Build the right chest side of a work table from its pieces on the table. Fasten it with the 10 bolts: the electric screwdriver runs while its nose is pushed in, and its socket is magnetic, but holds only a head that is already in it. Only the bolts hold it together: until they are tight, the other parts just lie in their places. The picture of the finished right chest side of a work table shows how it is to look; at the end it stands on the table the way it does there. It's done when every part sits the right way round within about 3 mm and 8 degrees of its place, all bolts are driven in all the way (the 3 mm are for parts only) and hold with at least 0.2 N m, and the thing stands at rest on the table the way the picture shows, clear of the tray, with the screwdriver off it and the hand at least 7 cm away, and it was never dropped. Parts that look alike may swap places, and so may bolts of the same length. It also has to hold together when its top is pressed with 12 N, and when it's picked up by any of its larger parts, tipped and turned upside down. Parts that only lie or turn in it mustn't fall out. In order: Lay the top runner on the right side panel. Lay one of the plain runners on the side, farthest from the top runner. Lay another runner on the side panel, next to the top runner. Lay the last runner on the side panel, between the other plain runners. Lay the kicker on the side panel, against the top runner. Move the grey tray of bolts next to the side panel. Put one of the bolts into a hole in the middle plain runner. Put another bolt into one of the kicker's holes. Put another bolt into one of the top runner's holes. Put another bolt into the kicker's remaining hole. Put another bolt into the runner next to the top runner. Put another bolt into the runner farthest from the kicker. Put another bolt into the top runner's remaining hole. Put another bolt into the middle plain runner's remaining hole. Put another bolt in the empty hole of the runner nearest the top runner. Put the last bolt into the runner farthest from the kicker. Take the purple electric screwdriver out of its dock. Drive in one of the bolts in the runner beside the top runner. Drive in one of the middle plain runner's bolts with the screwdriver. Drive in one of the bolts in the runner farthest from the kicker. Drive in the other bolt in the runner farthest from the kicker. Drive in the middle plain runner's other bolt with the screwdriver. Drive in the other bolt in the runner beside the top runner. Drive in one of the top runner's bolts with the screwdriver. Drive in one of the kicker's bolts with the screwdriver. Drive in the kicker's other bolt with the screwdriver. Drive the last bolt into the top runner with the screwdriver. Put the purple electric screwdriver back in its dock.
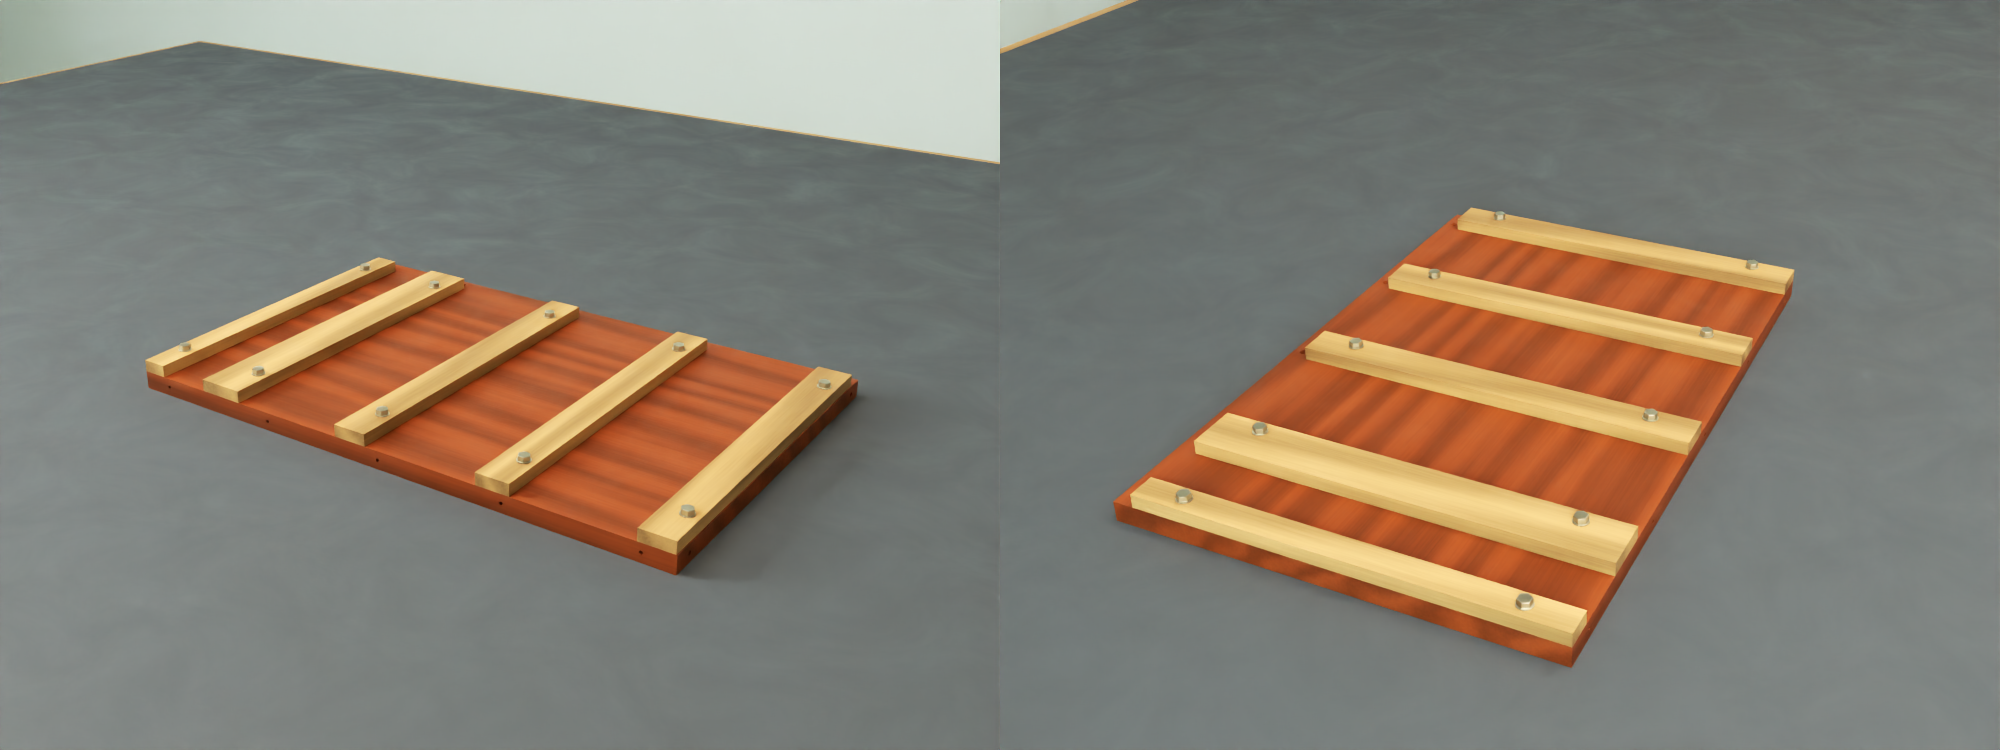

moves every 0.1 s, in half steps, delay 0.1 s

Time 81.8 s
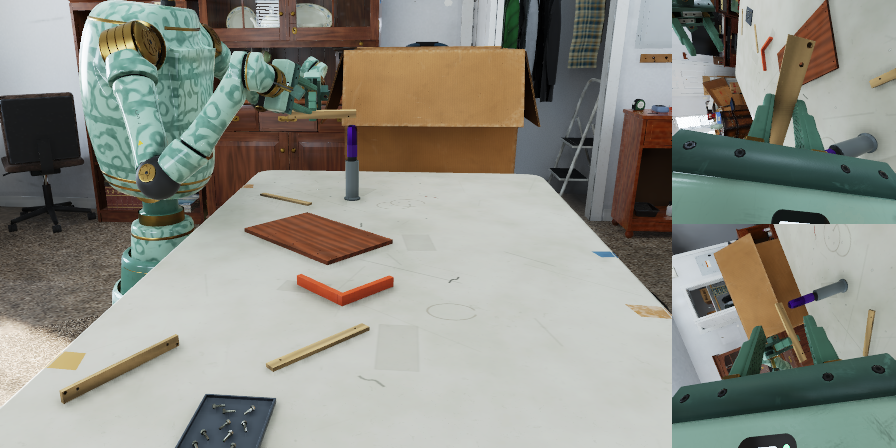C518 R489538606554531578481595475046e410573552 L485554664502545411500589545023e440553763

R474474543530454488500 L470450441464510502500
R476474548529456491500 L469450444464510502500
R483478559523462493500 L469454450468508502500
R488484565517472495500 L473458459473508502500
R494490561510486498500e523510547 L478466468477506501500
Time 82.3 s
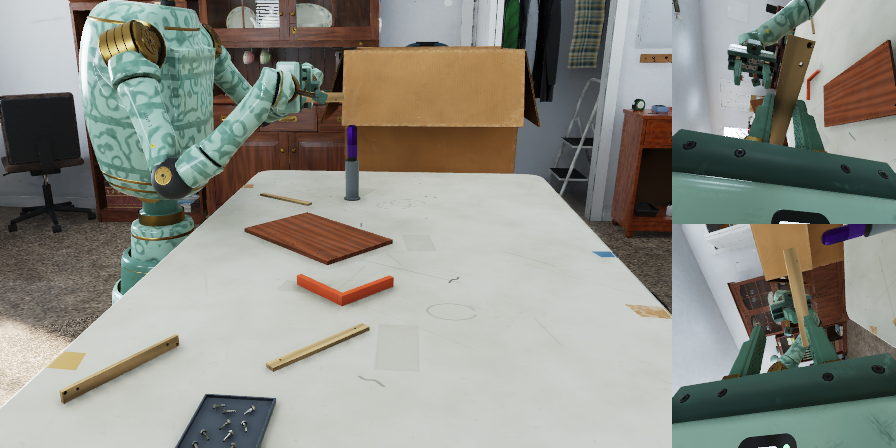C518 R483531619519504598498600496046e416575560 L477541648493515401500599515023e440565750

R502496547504496500500 L483474474481506501500
R502498525 L490486485
hold
R498500501 L497498499
hold
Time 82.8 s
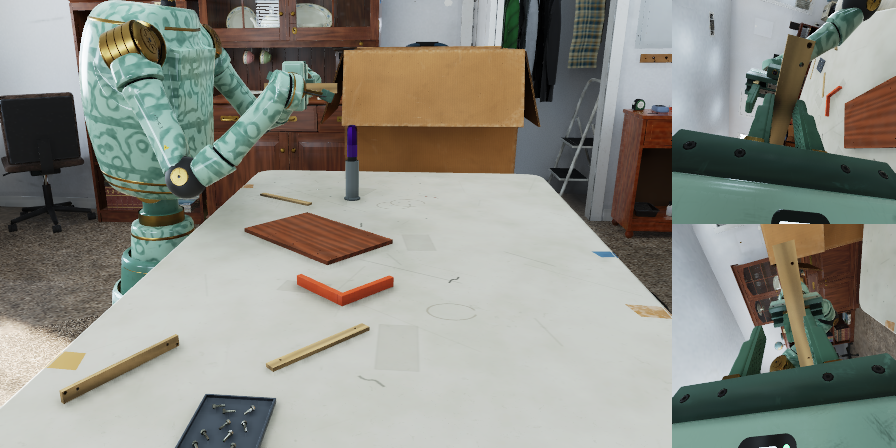C518 R483530629512499599499600501046e420577568 L473536642488501401500600501023e439569744

hold
L500500500498500501500
hold
hold
hold
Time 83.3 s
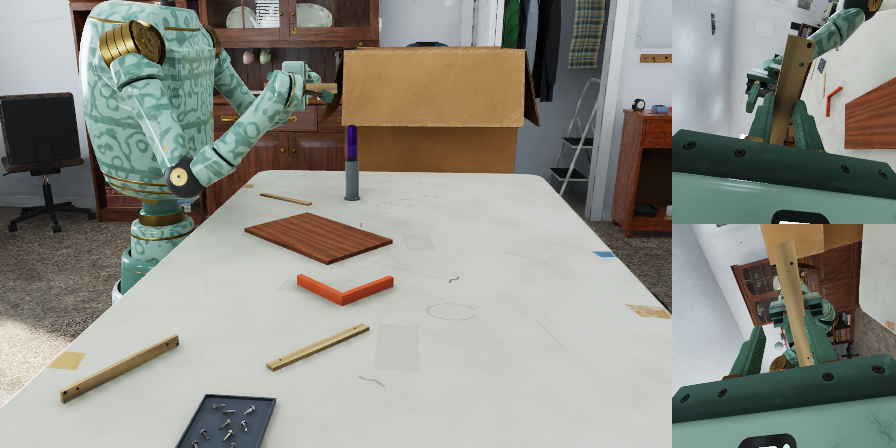C518 R483530630512499599499600501046e420577568 L473536642488501401499600501023e439570744

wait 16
R500500500500500500492
R502506510
R504514526498498501500
R504518537
R505516535
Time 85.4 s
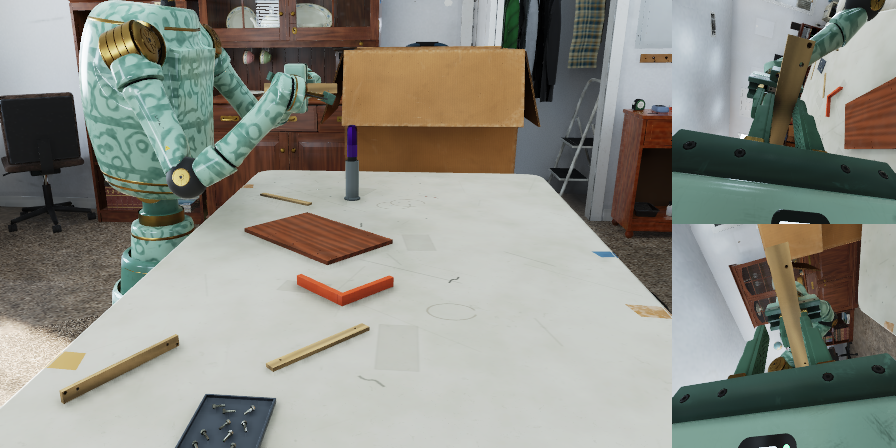C518 R484532633511500599498600500038e420577570 L473536642488501401499600501023e439570744

R502512527498500501500
R500504522
R500500517
R501498513500500500462
R500500506
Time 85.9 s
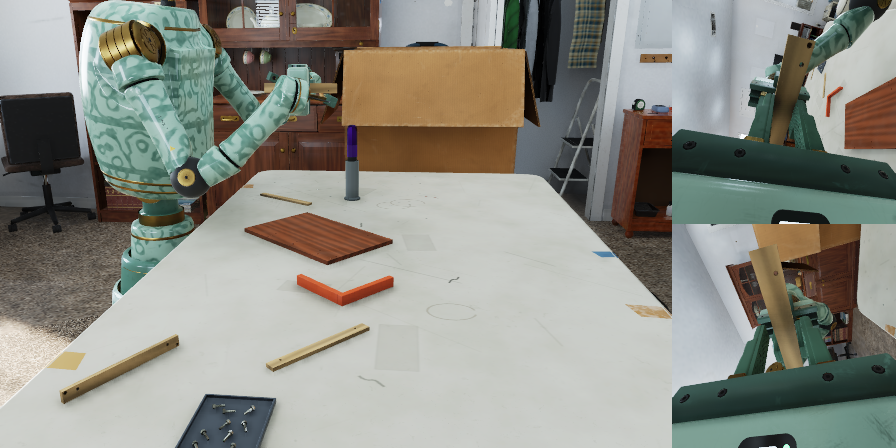C518 R485534640511501599498600500038e421578574 L473536642488501401499600501023e439570744

hold
hold
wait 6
L498500501500500500518
hold
hold
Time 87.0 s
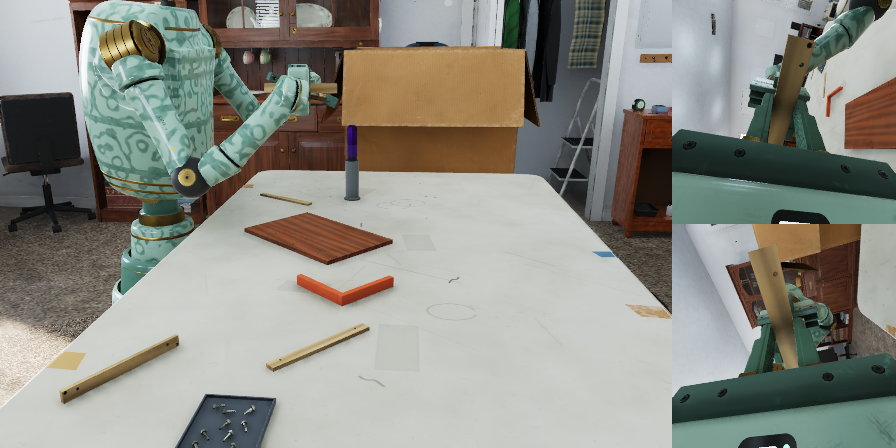C518 R485535640511501599498600500023e421578575 L473536642489501401499600501041e439570744

hold
L501498502
L500498511
L501500523
L501500540
L503498550
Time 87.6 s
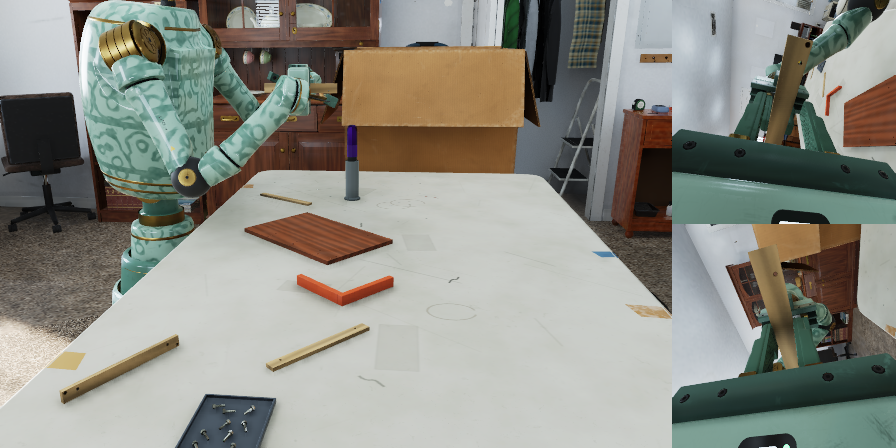C518 R485535640511501599498600500023e421578575 L474536646489501401499600501041e438569746

L505498554
L506498547
L504498526
hold
hold
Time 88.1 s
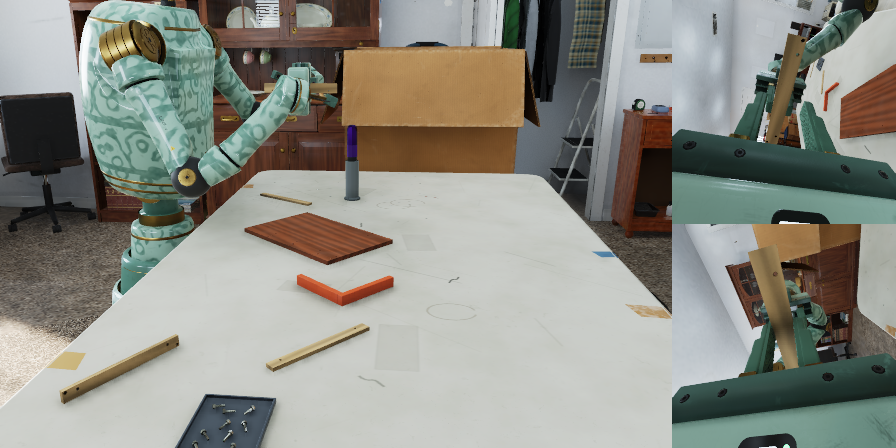C518 R485535640511501599498600500023e421578575 L475536657489501401499600501041e434566754

L497500499
hold
hold
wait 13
L500500500502500499500
R506510489494510500500 L500502506506502498500
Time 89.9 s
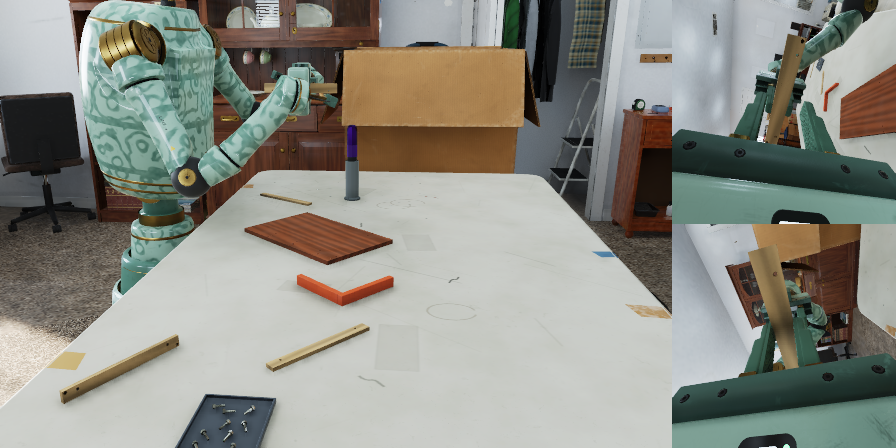C518 R485535640511501599498600500023e421578575 L475536656489501401499600501041e434566754

R513524473484524502500 L502506516514502497500
R519534458476536505500 L502510525521502498500
R523540450473542507500 L501510530523504497500
R524546447470544510500e470506480 L503510533526504496500
R525546445471546514500 L504512535529504497500
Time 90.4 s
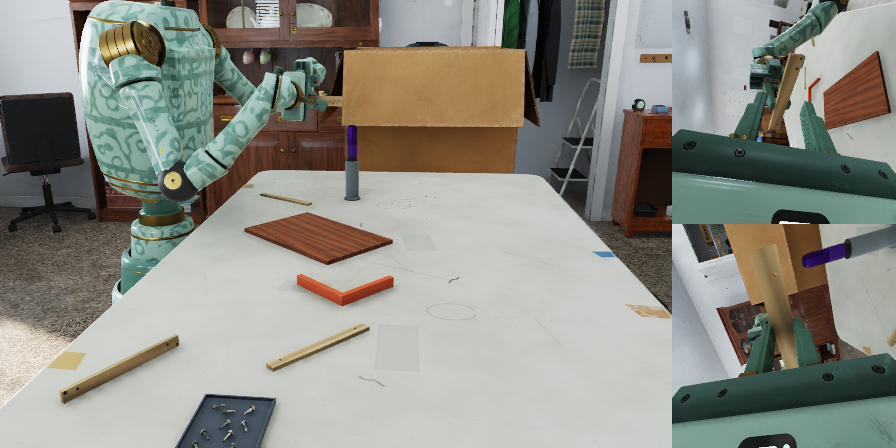C518 R490543630537520591491598482023e415579570 L476538662486517402502599517041e437559760

R523544445474546515500 L504512535531506496500
R521544444474546517500 L504512537530506494500
R520544442476546521500e493500492 L504514537530506494500
R518546443477546522500 L505514539530506494500
R518544443479546524500 L503514540530506494500
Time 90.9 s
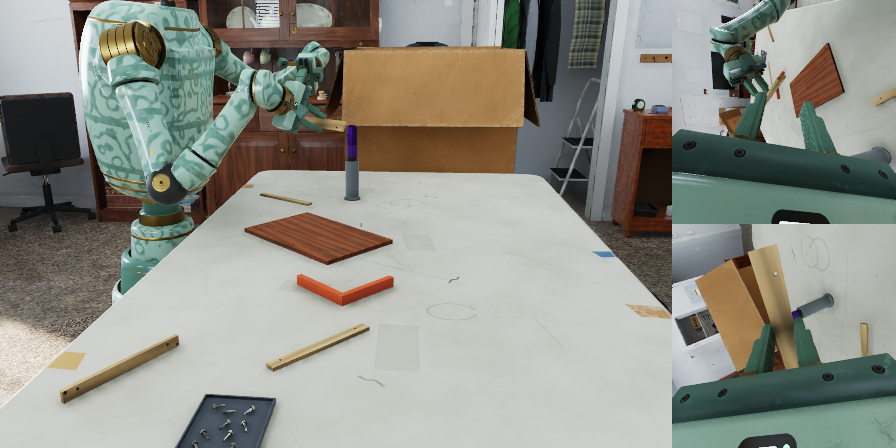C518 R495555614565547560464588470023e410580566 L477541673483544412508590543041e441546768

R518544443480546525500e514496503 L503514540530506494500
R517544441483546528500 L505512539530504494500
R515546442486546529500 L508512540529504492500
R513546443489544531500e526496517 L508512540529506492500
R513544441490546530500 L507510538529506492500
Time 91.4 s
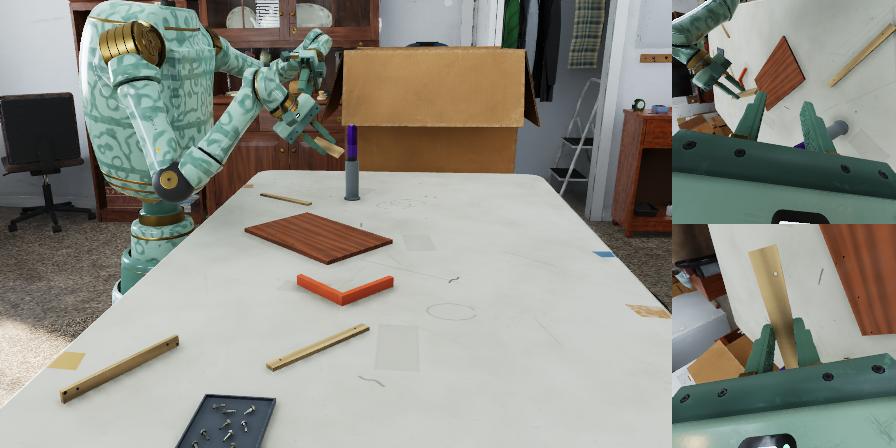C518 R499568598567571522432571480023e413579566 L479545684483567428516574565041e444536772

R512542443493546531500 L506510541529506492500
R509542447496546532500 L507510543529506492500
R507542448500546532500 L506510541531504492500
R509542449502546532500e533494545 L506510541531504492500
R509542449506544530500 L506510541529506492500
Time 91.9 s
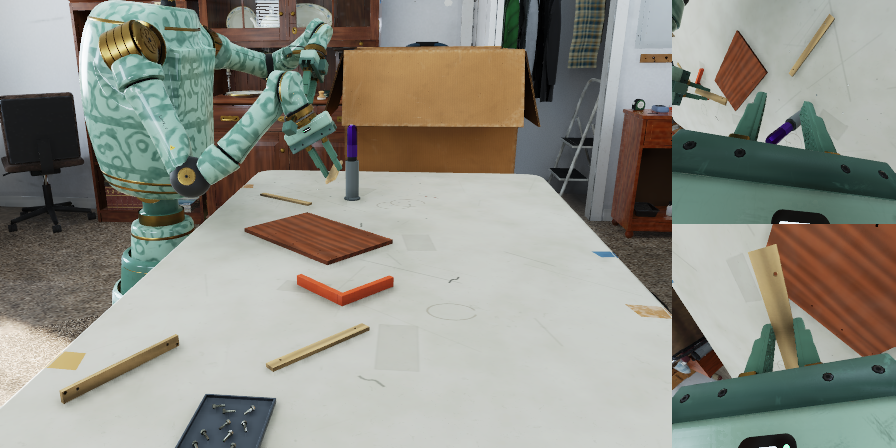C518 R502580582547588495413547513023e421578573 L482547695486585450524552582041e446528773

R508540449508544529500 L508510542529506492500
R506540450510546530500 L508510540529506491500
R505540453512546530500 L506508541529504491500
R506542457515544526500 L506508541529504491500
R509542458516544524500 L508508540529506491500e506490498
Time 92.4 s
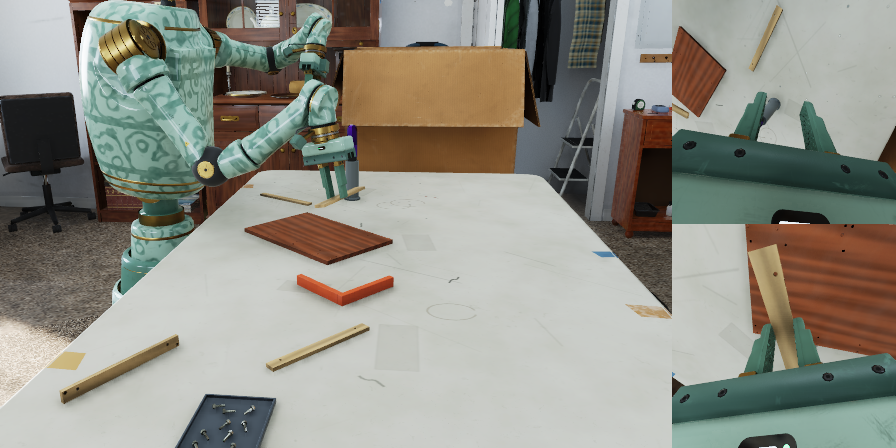C518 R503591569517598490418519553023e431574583 L484549706492596475532526591041e448522773

R507548465516538519500 L507506538529506491500
R506554472515530516500 L505504535524504490500
R503552481510518509500 L504504531520504492500
R500544494 L504504526517502493500
R497528499 L502502516511502495500
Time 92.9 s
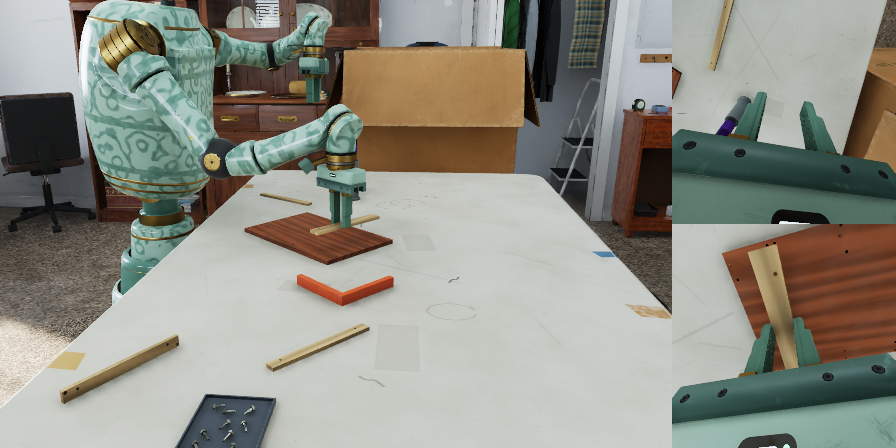C518 R504605561500600499434501575023e437568578 L486551715500600497537503593041e448519773

R498510501501500497500
hold
hold
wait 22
R500500500
R501508502
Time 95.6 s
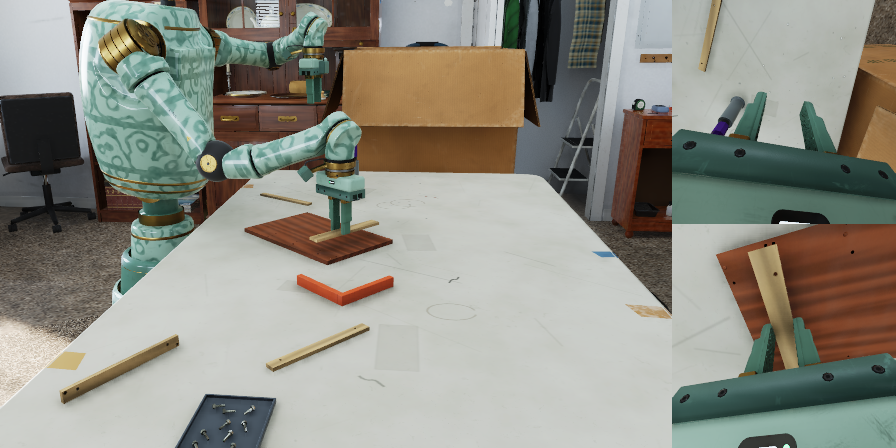C518 R504607561501600500434501575023e435569576 L486551716502600500538499593041e448519773

R501520502
R501526502
R501522502
R500516500
R498510501500500500500
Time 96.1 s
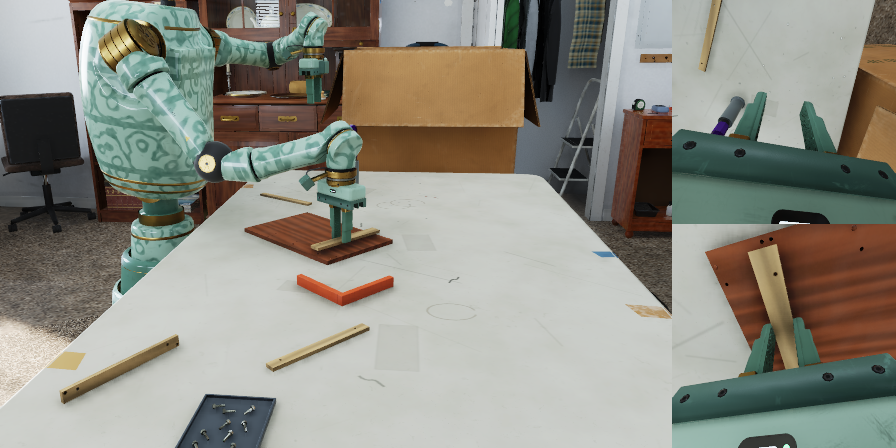C518 R504613561501600500434501575023e435569574 L486551716502600500538499593041e448519773

R498508501
R500506500
R500506500
R500506500
hold
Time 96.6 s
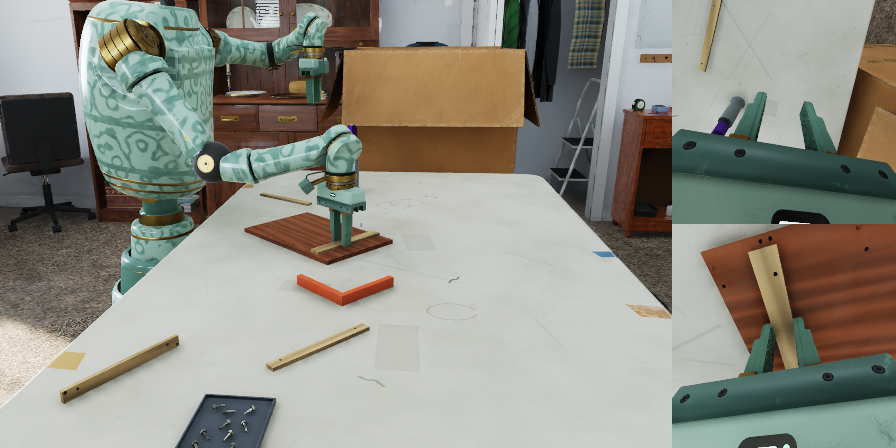C518 R504614561501600500434501575023e434569574 L486551716502600500538499593041e448518773

R498508501
hold
hold
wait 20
R498506501501500502514
R500502500
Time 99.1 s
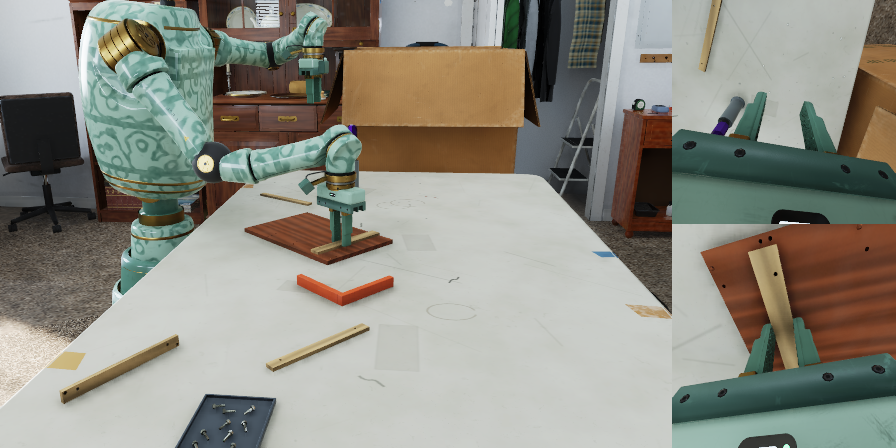C518 R504614561501600499434501575023e434570574 L486551716502600500538499593041e448519773

R500498500
hold
hold
hold
hold
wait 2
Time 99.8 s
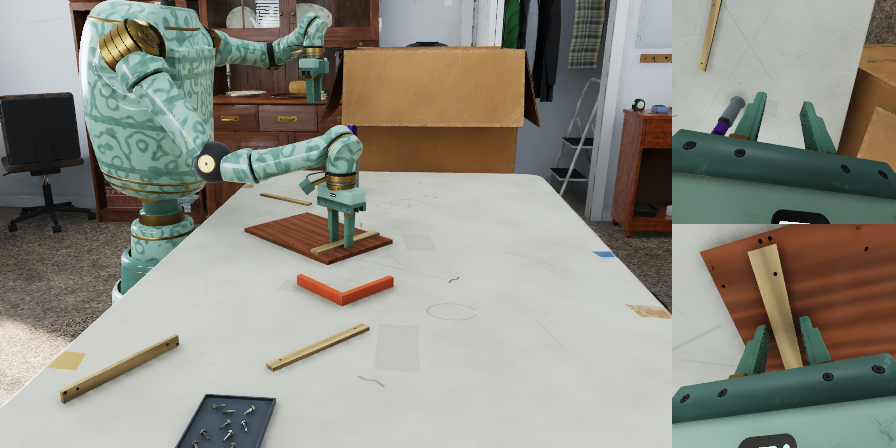C518 R504615561501600500434501575037e434569574 L486551716502600500538499593041e448518773

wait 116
L498500501500500500503
R499492498 L494512490500502500500
R499482498 L484532472500504500500
R500470500 L476550456500508500496
R498462501 L472562447500512500500e518548475
R500468500 L476548458
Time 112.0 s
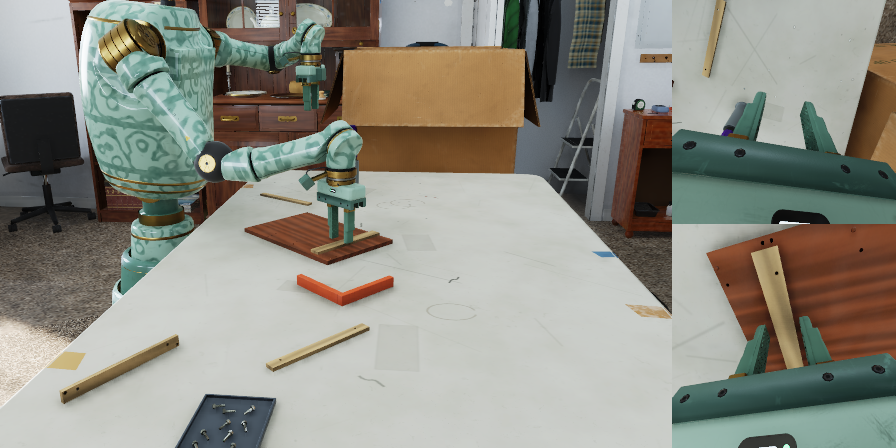C518 R504611561501600500434501575037e435569575 L483557711502600500541499591040e450522771

L487520479500504500500
R500496500 L496502495
hold
hold
hold
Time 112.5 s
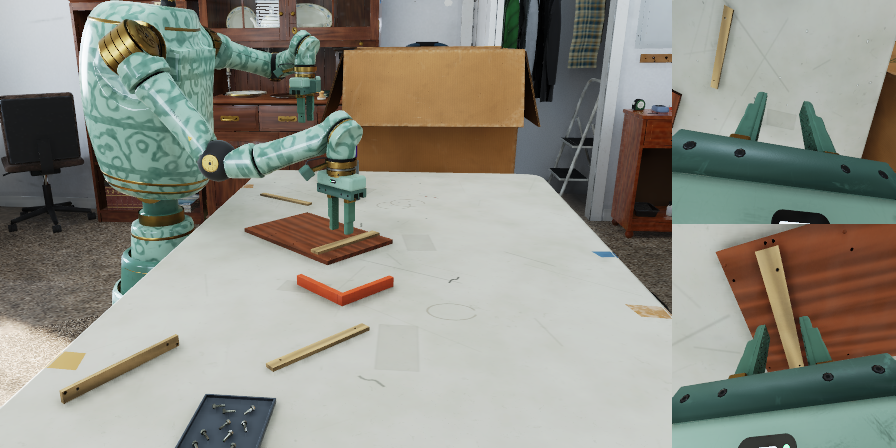C518 R504607561501600500434501575037e436569576 L480564705502600500545499589040e452528769

hold
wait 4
Re495498483
Re492494458
Re490490444
Re490484439
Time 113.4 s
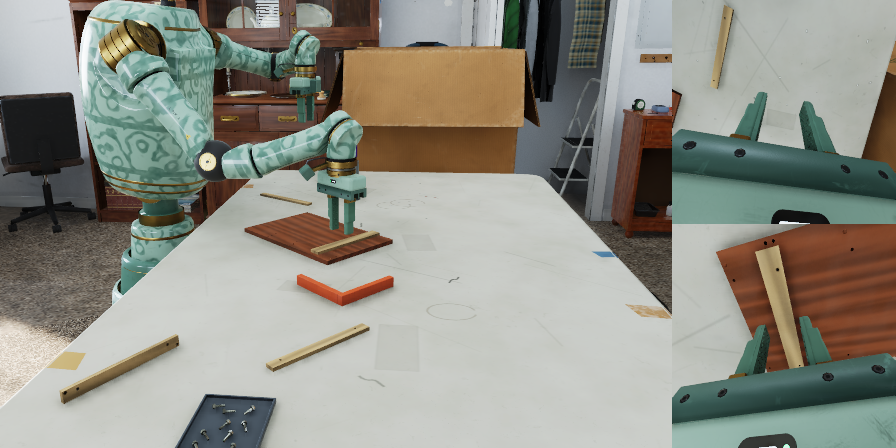C518 R504607561501600499434501575037e435568572 L480564705502600500545499589040e452528769

Re492478438
Re495472439
R498498501e498472447
hold
hold
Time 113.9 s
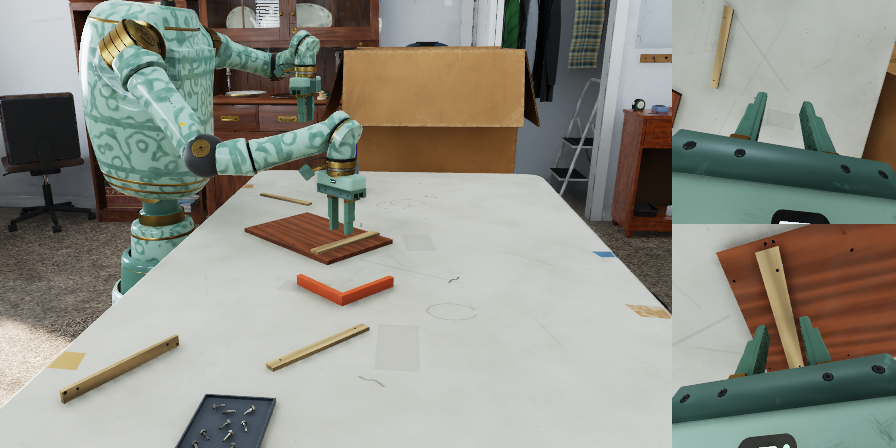C518 R504607561501600499434501575037e434562557 L480564705502600500545499589040e452528769

hold
hold
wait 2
R500490500 L494512490500502500500
R500472500 L482538466500506500500
R501456497 L472560447500510500500
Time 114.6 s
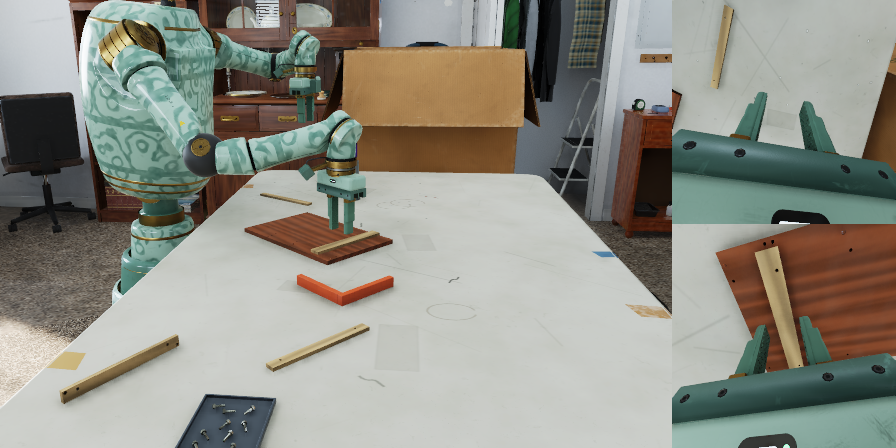C518 R504606561501600500434501575037e434562556 L480565705501600500545499589040e452528768

R503450497 L469568439500512500500e513562458
R503452497 L468568437499512498500
R503454497 L469568439499512498500
R503454497e511474480 L468568442500512500500
R503456497e510468472 L469568444500512500500
